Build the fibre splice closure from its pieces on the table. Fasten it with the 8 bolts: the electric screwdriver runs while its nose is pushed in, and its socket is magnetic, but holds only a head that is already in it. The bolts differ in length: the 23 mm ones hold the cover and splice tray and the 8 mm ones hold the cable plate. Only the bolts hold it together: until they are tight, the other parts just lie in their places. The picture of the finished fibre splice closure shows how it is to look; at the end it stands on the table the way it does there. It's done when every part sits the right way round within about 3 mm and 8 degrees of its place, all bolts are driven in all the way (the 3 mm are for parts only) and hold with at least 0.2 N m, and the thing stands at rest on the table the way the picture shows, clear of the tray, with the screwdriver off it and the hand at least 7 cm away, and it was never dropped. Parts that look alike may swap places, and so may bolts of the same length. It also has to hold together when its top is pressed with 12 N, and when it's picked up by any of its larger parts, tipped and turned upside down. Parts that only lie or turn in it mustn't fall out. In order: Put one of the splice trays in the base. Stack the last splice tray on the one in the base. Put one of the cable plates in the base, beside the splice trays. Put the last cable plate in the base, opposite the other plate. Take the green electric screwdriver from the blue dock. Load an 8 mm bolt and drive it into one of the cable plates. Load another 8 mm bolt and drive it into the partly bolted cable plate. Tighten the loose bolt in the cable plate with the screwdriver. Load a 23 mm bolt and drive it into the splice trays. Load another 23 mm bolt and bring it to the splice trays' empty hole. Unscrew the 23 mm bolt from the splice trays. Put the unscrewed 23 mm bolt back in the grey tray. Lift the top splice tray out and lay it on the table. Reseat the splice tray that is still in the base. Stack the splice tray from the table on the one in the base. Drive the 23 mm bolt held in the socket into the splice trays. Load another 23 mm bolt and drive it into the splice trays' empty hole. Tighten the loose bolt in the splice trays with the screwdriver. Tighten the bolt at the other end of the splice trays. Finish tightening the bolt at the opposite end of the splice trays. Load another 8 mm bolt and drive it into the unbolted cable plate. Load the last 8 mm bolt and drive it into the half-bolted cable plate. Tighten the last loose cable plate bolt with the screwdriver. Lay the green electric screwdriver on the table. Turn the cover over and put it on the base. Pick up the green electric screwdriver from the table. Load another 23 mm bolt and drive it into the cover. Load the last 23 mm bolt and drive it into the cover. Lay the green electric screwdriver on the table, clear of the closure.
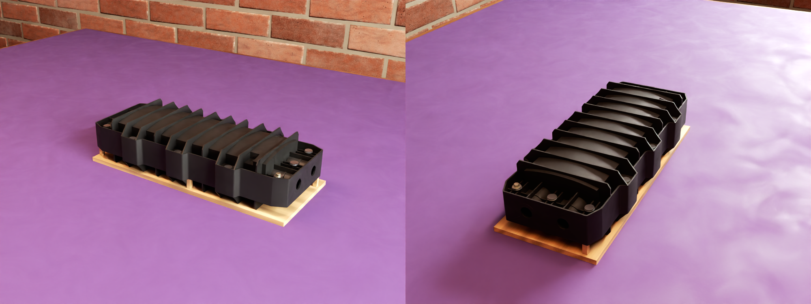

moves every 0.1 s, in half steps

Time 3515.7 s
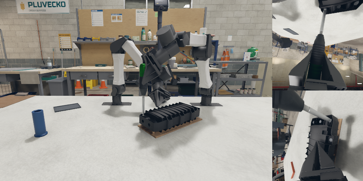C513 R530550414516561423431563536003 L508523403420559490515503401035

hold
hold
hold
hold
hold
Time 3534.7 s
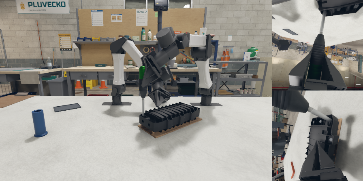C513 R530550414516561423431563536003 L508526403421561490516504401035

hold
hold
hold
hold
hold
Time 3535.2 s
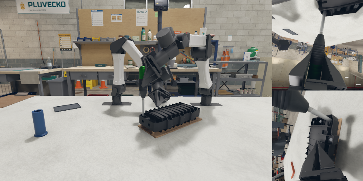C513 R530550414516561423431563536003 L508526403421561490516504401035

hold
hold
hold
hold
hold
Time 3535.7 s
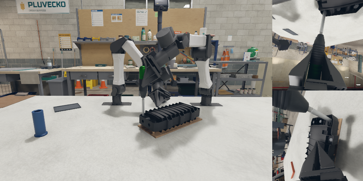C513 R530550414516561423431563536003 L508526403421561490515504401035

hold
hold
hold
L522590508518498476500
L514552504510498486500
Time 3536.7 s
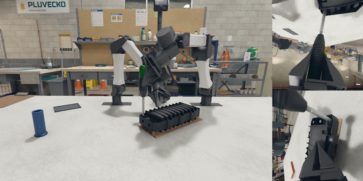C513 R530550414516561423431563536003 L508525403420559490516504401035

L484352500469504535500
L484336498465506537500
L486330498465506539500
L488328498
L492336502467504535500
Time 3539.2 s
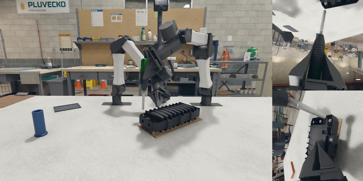C513 R530550414516561423431563536003 L509517404418556488515501401035

hold
hold
hold
hold
hold
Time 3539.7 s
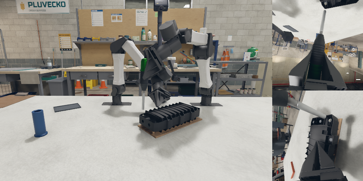C513 R530550414516561423431563536003 L509517404418556488515501401035

hold
hold
hold
hold
hold
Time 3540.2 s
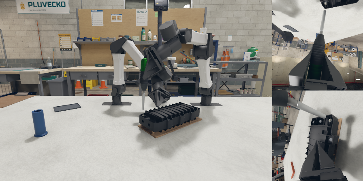C513 R530550414516561423431563536003 L509517404418556488515501401035

hold
hold
hold
hold
hold
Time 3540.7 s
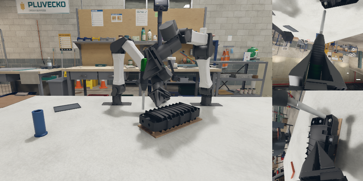C513 R530550414516561423431563536003 L509517404418556488515501401035

hold
hold
hold
hold
hold
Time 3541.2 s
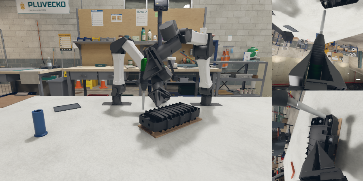C513 R530550414516561423431563536003 L509517404418556488515501401035

hold
hold
hold
hold
hold
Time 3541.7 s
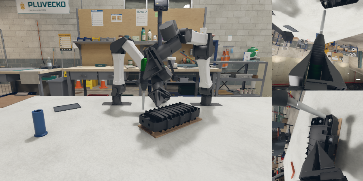C513 R530550414516561423431563536003 L509517404418556488515501401035

hold
hold
hold
hold
hold
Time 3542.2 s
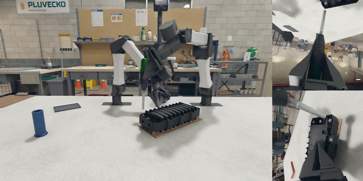C513 R530550414516561423431563536003 L509517404418556488515501401035

hold
hold
hold
hold
hold
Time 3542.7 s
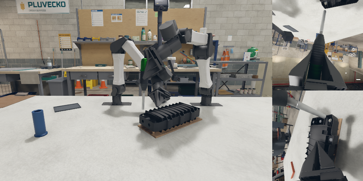C513 R530550414516561423431563536003 L509517404418556488515501401035

hold
hold
hold
hold
hold
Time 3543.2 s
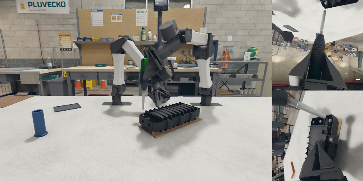C513 R530550414516561423431563536003 L509517404418556488515501401035

hold
hold
hold
hold
hold
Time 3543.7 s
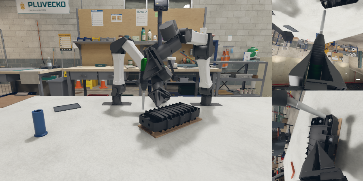C513 R530550414516561423431563536003 L509517404418556488515501401035

hold
hold
hold
hold
hold
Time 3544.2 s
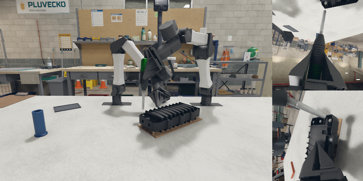C513 R530550414516561423431563536003 L509517404418556488515501401035

hold
hold
hold
hold
hold
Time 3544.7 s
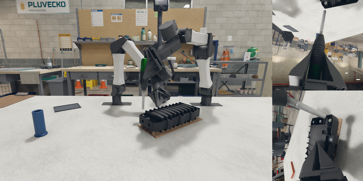C513 R530550414516561423431563536003 L509517404418556488515501401035

hold
hold
hold
hold
hold
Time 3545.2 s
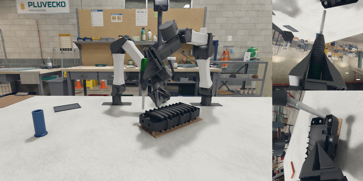C513 R530550414516561423431563536003 L509517404418556488515501401035

hold
hold
hold
hold
hold
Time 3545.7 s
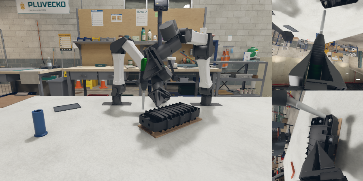C513 R530550414516561423431563536003 L509517404418556488515501401035

hold
hold
hold
hold
hold
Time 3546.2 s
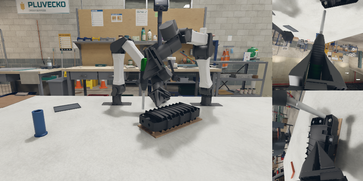C513 R530550414516561423431563536003 L509517404418556488515501401035

hold
hold
hold
hold
hold
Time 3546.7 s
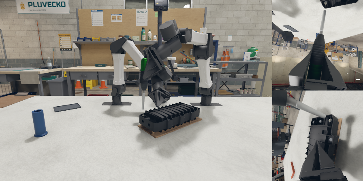C513 R530550414516561423431563536003 L509517404418556488515501401035

hold
hold
hold
hold
hold
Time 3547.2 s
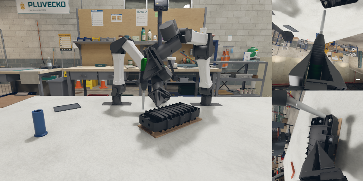C513 R530550414516561423431563536003 L509517404418556488515501401035

hold
hold
hold
hold
hold
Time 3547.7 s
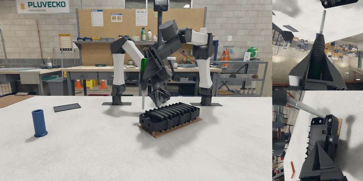C513 R530550414516561423431563536003 L509517404418556488515501401035

hold
hold
hold
hold
hold
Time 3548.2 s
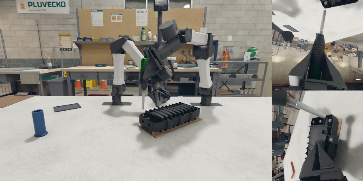C513 R530550414516561423431563536003 L509517404418556488515501401035

hold
hold
hold
hold
hold
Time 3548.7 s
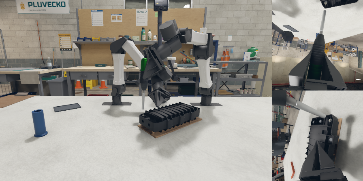C513 R530550414516561423431563536003 L509517404418555488515501401035

hold
hold
hold
hold
hold
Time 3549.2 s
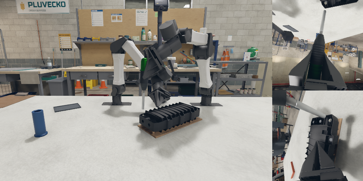C513 R530550414516561423431563536003 L509517404418555488515501401035

hold
hold
hold
hold
hold
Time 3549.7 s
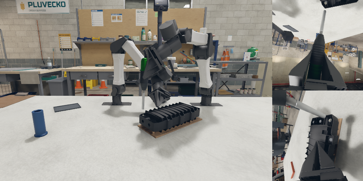C513 R530550414516561423431563536003 L509517404418555488515501401035

hold
hold
hold
hold
hold
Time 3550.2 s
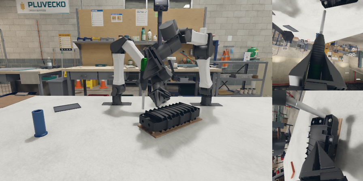C513 R530550414516561423431563536003 L509517404418555488515501401035

hold
hold
hold
hold
hold
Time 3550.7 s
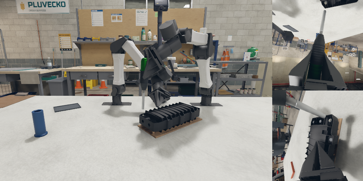C513 R530550414516561423431563536003 L509517404418555488515501401035

hold
hold
hold
hold
hold
